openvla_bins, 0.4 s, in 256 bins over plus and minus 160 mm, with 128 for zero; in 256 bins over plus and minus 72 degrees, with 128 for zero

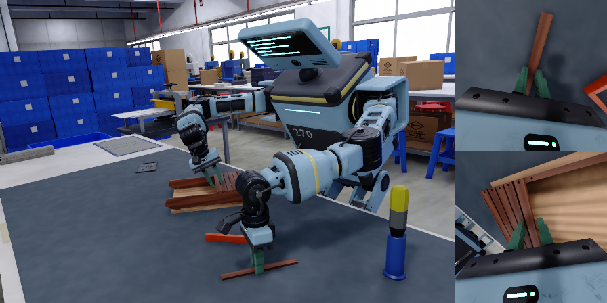R -43 116 1273, 43 86 28, -90 44 2, 27. L 75 284 831, 8 96 27, -24 -24 94, 15. Base. Camera 513, -8 -96 -27

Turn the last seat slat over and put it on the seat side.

128 125 127 128 128 128 70 128 125 127 128 128 128 19 128 128 128
